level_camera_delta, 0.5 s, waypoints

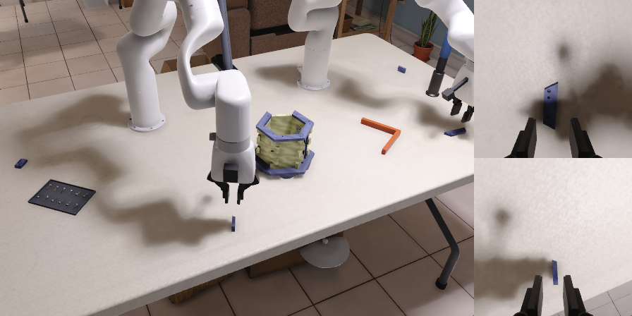R -9 718 782, -1 100 0, 99 1 -11, 22. L 710 730 1172, -1 100 1, -40 -1 91, 36. Camera 1572, 0 62 79, 100 0 0

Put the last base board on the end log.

R499511495500499500499 L510505500499499500502
